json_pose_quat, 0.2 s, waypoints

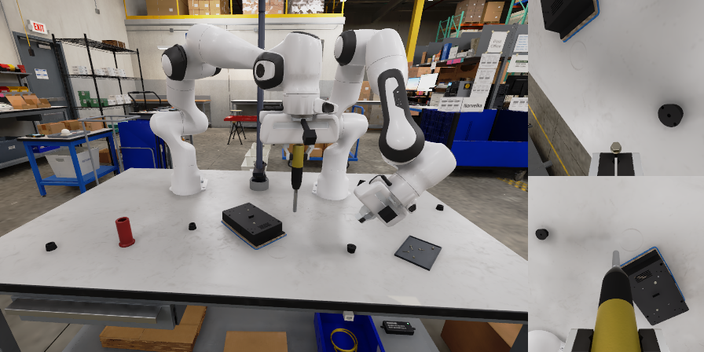R 540 146 321, 0 0 -100, 17 -99 0, 30. L 514 347 126, 0 -70 -71, -35 67 -66, 2. Camera 1169 94 487, -94 -6 -34, -6 100 1
{"right": {"position": [0.540, 0.146, 0.321], "rotation": [0.001, 0.996, 0.085, -0.002], "gripper": 0.030}, "left": {"position": [0.514, 0.347, 0.126], "rotation": [0.070, 0.165, -0.910, 0.373], "gripper": 0.002}}

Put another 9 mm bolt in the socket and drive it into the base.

{"right": {"position": [0.546, 0.162, 0.321], "rotation": [-0.002, 0.996, 0.086, 0.001], "gripper": 0.000}, "left": {"position": [0.527, 0.295, 0.129], "rotation": [0.163, 0.309, -0.834, 0.428], "gripper": 0.000}}
